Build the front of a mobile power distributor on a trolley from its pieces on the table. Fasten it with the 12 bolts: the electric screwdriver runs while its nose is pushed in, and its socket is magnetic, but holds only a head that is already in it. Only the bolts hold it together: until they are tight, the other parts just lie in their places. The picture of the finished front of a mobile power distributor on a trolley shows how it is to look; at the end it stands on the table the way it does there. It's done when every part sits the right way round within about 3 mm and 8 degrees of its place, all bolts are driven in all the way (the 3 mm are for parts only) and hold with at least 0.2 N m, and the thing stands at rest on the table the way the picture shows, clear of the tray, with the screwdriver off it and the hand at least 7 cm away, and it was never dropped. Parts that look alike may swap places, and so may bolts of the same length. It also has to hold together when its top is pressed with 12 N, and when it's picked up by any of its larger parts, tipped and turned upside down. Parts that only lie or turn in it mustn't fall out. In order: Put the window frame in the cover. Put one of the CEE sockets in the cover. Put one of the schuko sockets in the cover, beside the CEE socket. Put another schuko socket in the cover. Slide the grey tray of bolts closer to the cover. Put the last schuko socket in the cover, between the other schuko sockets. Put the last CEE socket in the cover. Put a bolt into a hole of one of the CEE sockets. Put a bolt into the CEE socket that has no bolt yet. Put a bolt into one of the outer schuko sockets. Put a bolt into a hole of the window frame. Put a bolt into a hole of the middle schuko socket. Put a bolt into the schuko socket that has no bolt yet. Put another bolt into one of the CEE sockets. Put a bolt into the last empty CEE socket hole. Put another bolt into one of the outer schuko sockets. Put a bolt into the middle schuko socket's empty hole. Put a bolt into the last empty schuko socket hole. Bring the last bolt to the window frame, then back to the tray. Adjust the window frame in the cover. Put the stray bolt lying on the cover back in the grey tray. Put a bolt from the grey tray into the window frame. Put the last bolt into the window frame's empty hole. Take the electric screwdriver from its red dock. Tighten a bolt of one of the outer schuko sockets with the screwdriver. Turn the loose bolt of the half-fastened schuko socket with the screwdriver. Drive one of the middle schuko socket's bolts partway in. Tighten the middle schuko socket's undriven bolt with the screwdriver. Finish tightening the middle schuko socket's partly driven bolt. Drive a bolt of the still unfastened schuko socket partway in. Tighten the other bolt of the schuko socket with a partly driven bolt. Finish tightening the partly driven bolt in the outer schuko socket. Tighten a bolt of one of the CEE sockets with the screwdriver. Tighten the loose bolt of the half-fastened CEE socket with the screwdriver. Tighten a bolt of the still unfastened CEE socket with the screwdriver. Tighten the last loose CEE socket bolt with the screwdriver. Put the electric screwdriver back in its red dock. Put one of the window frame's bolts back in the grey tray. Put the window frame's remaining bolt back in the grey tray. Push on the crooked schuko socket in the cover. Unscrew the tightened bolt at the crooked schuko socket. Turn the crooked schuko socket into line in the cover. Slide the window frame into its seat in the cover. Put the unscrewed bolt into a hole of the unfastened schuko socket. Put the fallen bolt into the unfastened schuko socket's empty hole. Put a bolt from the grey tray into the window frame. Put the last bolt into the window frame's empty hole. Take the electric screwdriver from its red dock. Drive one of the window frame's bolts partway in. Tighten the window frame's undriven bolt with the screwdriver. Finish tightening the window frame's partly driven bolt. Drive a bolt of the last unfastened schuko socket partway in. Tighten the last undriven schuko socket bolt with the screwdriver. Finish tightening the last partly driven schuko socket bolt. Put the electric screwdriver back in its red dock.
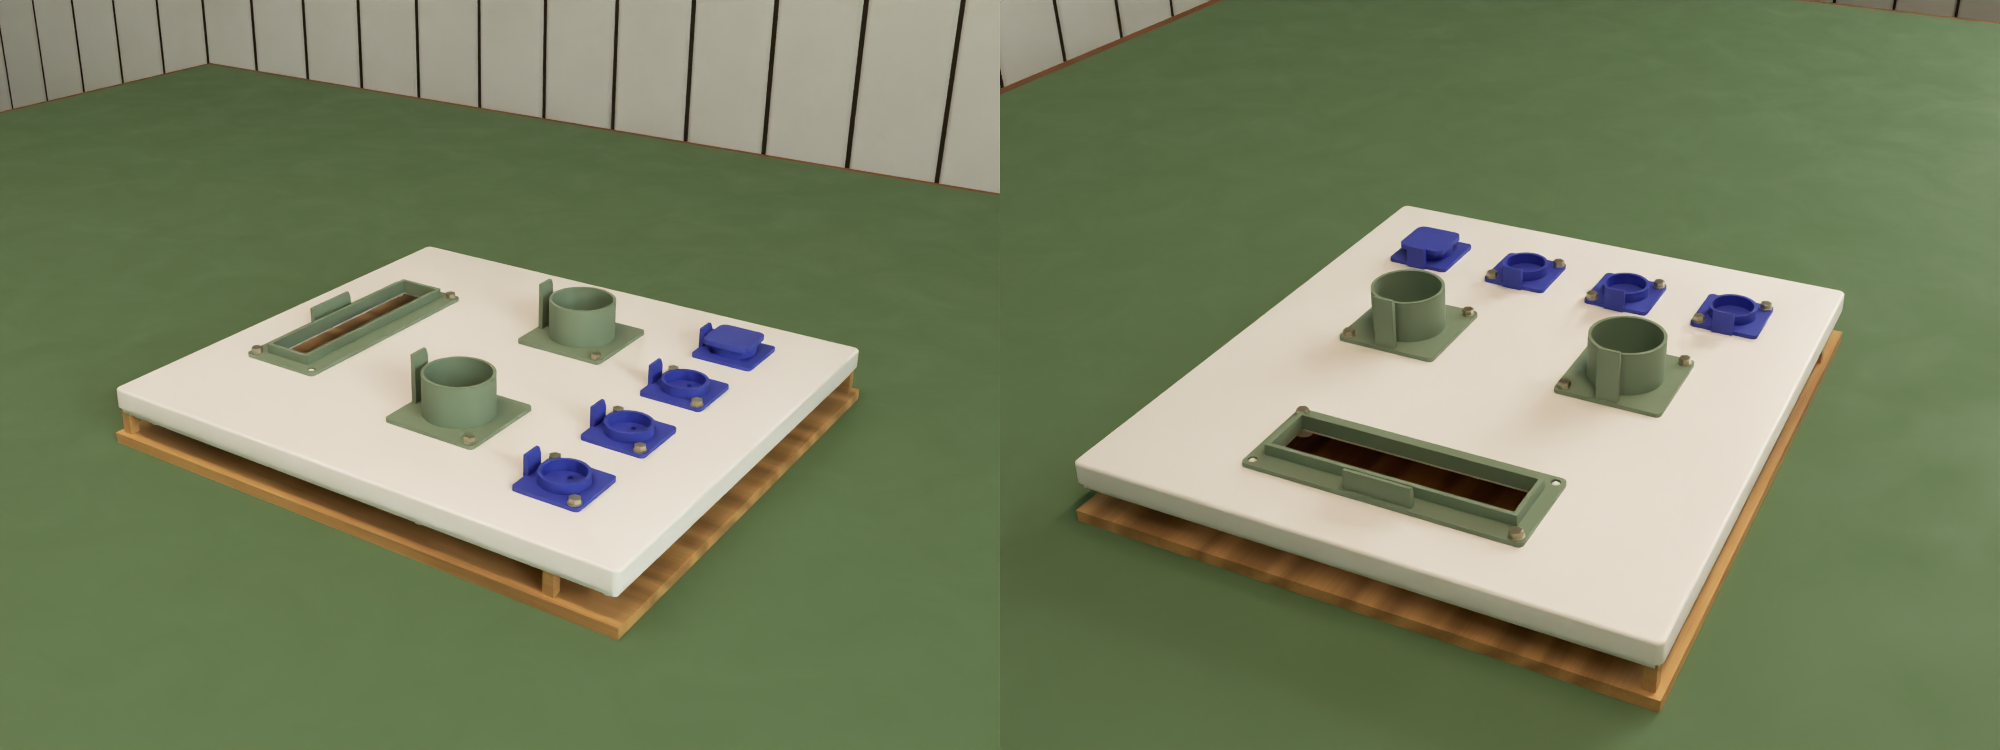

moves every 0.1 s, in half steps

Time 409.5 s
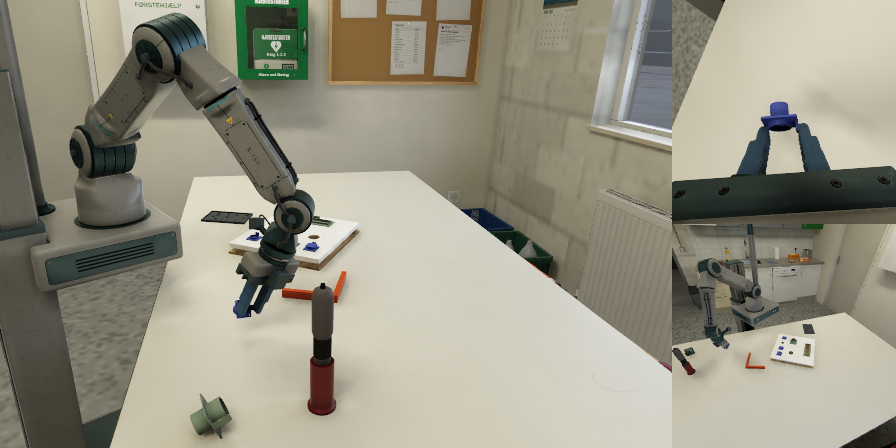C520 R462629471459591497564531570030e434506477

R522482597459480503500
R522484597461480496500
R524486597459480488500
R522486597461478481500
R520482598466476475500
